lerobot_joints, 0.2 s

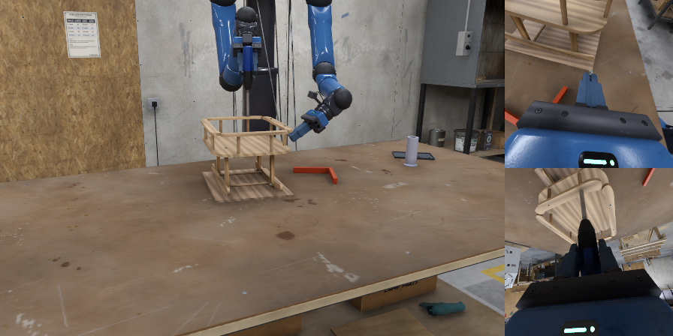R joints -3 16 126 -9 -104 9, 575 -227 342, 61 -12 -78, 20 98 0, 36. L joints -11 23 61 57 -72 94, 580 -65 115, 8 -83 -56, -100 -10 -1, 2. Torso joints 724. Base. Camera 1982 -561 406, -94 23 -26, 24 97 0
{"right_j1.pos": -2.6, "right_j2.pos": 15.6, "right_j3.pos": 126.2, "right_j4.pos": -8.7, "right_j5.pos": -103.6, "right_j6.pos": 8.9, "right_grip.pos": 39, "left_j1.pos": -11.2, "left_j2.pos": 23.1, "left_j3.pos": 60.9, "left_j4.pos": 56.8, "left_j5.pos": -71.9, "left_j6.pos": 93.9, "left_grip.pos": 2, "t1.pos": 724.3, "forward.pos": 0.0, "left.pos": 0.0, "turn_left.pos": 0.0}

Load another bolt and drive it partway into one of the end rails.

{"right_j1.pos": -2.5, "right_j2.pos": 15.6, "right_j3.pos": 125.7, "right_j4.pos": -8.6, "right_j5.pos": -103.6, "right_j6.pos": 8.9, "right_grip.pos": 0, "left_j1.pos": -11.3, "left_j2.pos": 23.7, "left_j3.pos": 59.7, "left_j4.pos": 57.3, "left_j5.pos": -71.9, "left_j6.pos": 93.9, "left_grip.pos": 0, "t1.pos": 724.0, "forward.pos": 0.0, "left.pos": 0.1, "turn_left.pos": 0.0}
